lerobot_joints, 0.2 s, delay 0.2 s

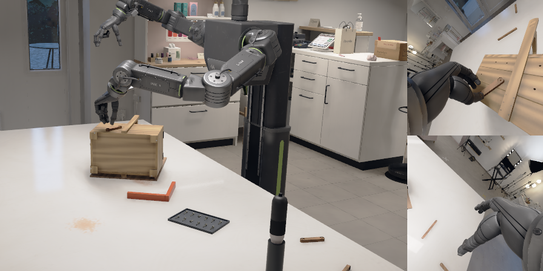R joints 29 97 -7 118 -92 73 -151, 436 -396 409, 0 0 -100, 100 0 0, 81, tips 13 -11 103, 20 89 104, 5 89 105, -8 34 56, -18 33 51. L joints 63 27 -61 78 79 -65 -26, 592 60 196, -1 0 -100, -41 91 0, 16, tips 12 -25 105, 20 -54 105, 5 -53 105, -8 -33 52, -18 -34 47. Torso joints 757. Base. Camera 1153 1734 622, -47 -84 -26, -88 48 4
{"right_j1.pos": 29.2, "right_j2.pos": 96.5, "right_j3.pos": -7.5, "right_j4.pos": 118.3, "right_j5.pos": -91.5, "right_j6.pos": 73.4, "right_j7.pos": -151.4, "right_grip.pos": 100, "right_thumb_x.pos": 12.7, "right_thumb_y.pos": -10.6, "right_thumb_z.pos": 103.2, "right_index_x.pos": 19.9, "right_index_y.pos": 88.9, "right_index_z.pos": 104.3, "right_middle_x.pos": 5.3, "right_middle_y.pos": 89.5, "right_middle_z.pos": 105.3, "right_ring_x.pos": -8.4, "right_ring_y.pos": 34.1, "right_ring_z.pos": 55.6, "right_little_x.pos": -18.2, "right_little_y.pos": 32.7, "right_little_z.pos": 50.6, "left_j1.pos": 62.9, "left_j2.pos": 27.4, "left_j3.pos": -60.9, "left_j4.pos": 77.7, "left_j5.pos": 78.8, "left_j6.pos": -65.5, "left_j7.pos": -26.1, "left_grip.pos": 20, "left_thumb_x.pos": 12.5, "left_thumb_y.pos": -25.1, "left_thumb_z.pos": 104.7, "left_index_x.pos": 19.9, "left_index_y.pos": -54.2, "left_index_z.pos": 105.2, "left_middle_x.pos": 5.3, "left_middle_y.pos": -53.3, "left_middle_z.pos": 105.4, "left_ring_x.pos": -8.5, "left_ring_y.pos": -32.6, "left_ring_z.pos": 52.0, "left_little_x.pos": -18.5, "left_little_y.pos": -34.3, "left_little_z.pos": 47.0, "t1.pos": 757.1, "forward.pos": 0.0, "left.pos": 0.0, "turn_left.pos": 0.0}

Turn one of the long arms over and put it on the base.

{"right_j1.pos": 29.3, "right_j2.pos": 96.6, "right_j3.pos": -7.6, "right_j4.pos": 118.4, "right_j5.pos": -91.5, "right_j6.pos": 73.4, "right_j7.pos": -151.4, "right_grip.pos": 100, "right_thumb_x.pos": 12.5, "right_thumb_y.pos": -10.3, "right_thumb_z.pos": 103.3, "right_index_x.pos": 19.9, "right_index_y.pos": 89.0, "right_index_z.pos": 104.3, "right_middle_x.pos": 5.3, "right_middle_y.pos": 89.5, "right_middle_z.pos": 105.3, "right_ring_x.pos": -8.4, "right_ring_y.pos": 33.3, "right_ring_z.pos": 56.4, "right_little_x.pos": -18.1, "right_little_y.pos": 32.7, "right_little_z.pos": 50.5, "left_j1.pos": 66.0, "left_j2.pos": 25.3, "left_j3.pos": -59.5, "left_j4.pos": 70.5, "left_j5.pos": 81.4, "left_j6.pos": -67.9, "left_j7.pos": -30.8, "left_grip.pos": 20, "left_thumb_x.pos": 12.4, "left_thumb_y.pos": -25.2, "left_thumb_z.pos": 104.7, "left_index_x.pos": 19.6, "left_index_y.pos": -54.1, "left_index_z.pos": 105.2, "left_middle_x.pos": 5.3, "left_middle_y.pos": -53.4, "left_middle_z.pos": 105.4, "left_ring_x.pos": -8.5, "left_ring_y.pos": -33.9, "left_ring_z.pos": 55.1, "left_little_x.pos": -17.6, "left_little_y.pos": -33.3, "left_little_z.pos": 49.6, "t1.pos": 757.1, "forward.pos": 0.0, "left.pos": 0.1, "turn_left.pos": 0.0}
